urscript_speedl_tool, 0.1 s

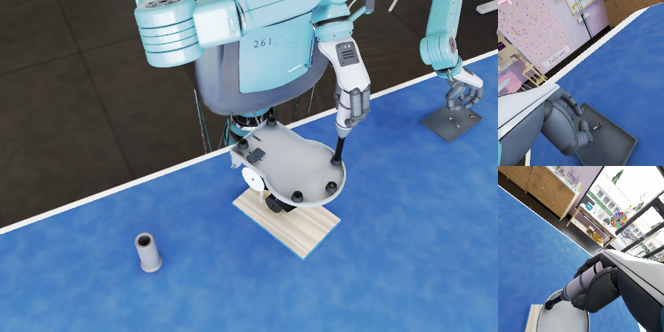R 184 643 649, 4 100 -4, 27 -5 -96, 26, tips 8 28 123, 24 68 125, 7 70 125. L 570 928 941, 5 98 -17, -95 0 -30, 4, tips 18 -33 106, 19 -61 107, 6 -44 74. Base. Camera 980, 0 78 63, 100 0 0

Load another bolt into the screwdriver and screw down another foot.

speedl(in_tool([0.000, 0.004, 0.004, 0.00, 0.00, 0.00]), a=5) # right
rq_move(227) # right
set_thumb([0.000, 0.000, 0.000]) # right
set_index([0.000, 0.000, 0.000]) # right
set_middle([0.000, 0.000, 0.000]) # right
speedl(in_tool([0.000, 0.000, 0.000, 0.00, 0.00, 0.00]), a=5) # left
rq_move(246) # left
set_thumb([0.000, 0.000, 0.000]) # left
set_index([0.000, 0.000, 0.000]) # left
set_middle([0.000, 0.000, 0.000]) # left
set_base([0.000, 0.000, 0.00])
